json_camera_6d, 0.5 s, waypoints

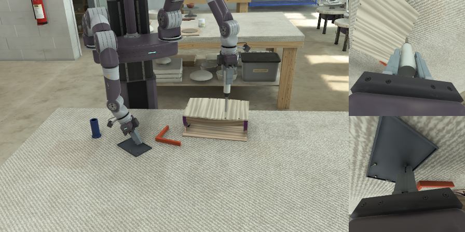R -171 121 1553, 43 81 40, 6 -47 88, 2. L 234 -160 1430, 4 88 47, 18 45 -87, 34. Base. Camera 841, -4 -88 -46
{"right": {"position": [-0.171, 0.121, 1.553], "rotation": [-0.900, 0.358, 0.248, 0.056, -0.469, 0.881], "gripper": 0.002}, "left": {"position": [0.234, -0.160, 1.430], "rotation": [0.983, -0.118, 0.144, 0.182, 0.452, -0.873], "gripper": 0.034}, "base": [0.000, 0.000, 0.000]}

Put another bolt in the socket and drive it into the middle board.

{"right": {"position": [-0.170, 0.101, 1.542], "rotation": [-0.852, 0.291, 0.435, 0.232, -0.536, 0.812], "gripper": 0.003}, "left": {"position": [0.233, -0.160, 1.429], "rotation": [0.982, -0.118, 0.144, 0.182, 0.452, -0.873], "gripper": 0.024}, "base": [0.000, 0.000, 0.000]}
